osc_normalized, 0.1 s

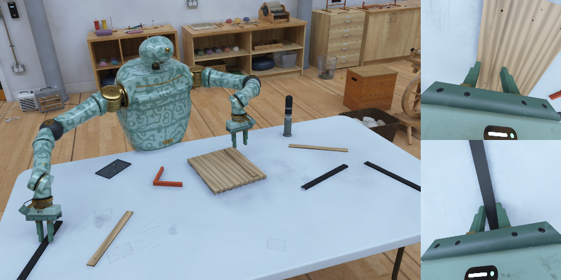R 498 -707 15, 26 -22 -94, -64 -77 0, 24. L 559 159 120, 1 1 -100, -20 -98 -1, 44. Base. Camera 1679 -773 893, -73 50 -46, 59 81 -5

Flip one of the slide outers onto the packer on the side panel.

[-0.001, -0.002, 0.007, 0.000, 0.000, 0.000, 0.75, -0.001, -0.011, 0.008, -0.008, 0.005, -0.007, 0.20, 0.000, 0.000, 0.000]
